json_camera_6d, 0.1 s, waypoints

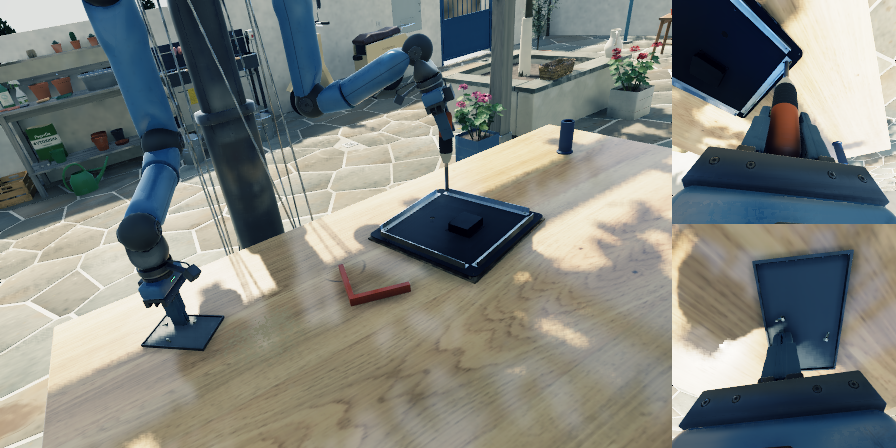R -341 206 913, 16 85 50, -13 52 -85, 1. L 300 -248 1118, 44 81 38, 29 -53 80, 39. Base. Camera 1342, -16 -86 -49
{"right": {"position": [-0.341, 0.206, 0.913], "rotation": [0.978, -0.071, -0.195, -0.131, 0.516, -0.846], "gripper": 0.001}, "left": {"position": [0.300, -0.248, 1.118], "rotation": [-0.849, 0.243, 0.469, 0.289, -0.529, 0.798], "gripper": 0.039}, "base": [0.000, 0.000, 0.000]}

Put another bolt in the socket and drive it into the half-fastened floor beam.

{"right": {"position": [-0.341, 0.207, 0.915], "rotation": [0.978, -0.068, -0.197, -0.135, 0.516, -0.846], "gripper": 0.000}, "left": {"position": [0.299, -0.248, 1.118], "rotation": [-0.845, 0.238, 0.480, 0.299, -0.533, 0.792], "gripper": 0.029}, "base": [0.000, 0.000, 0.000]}
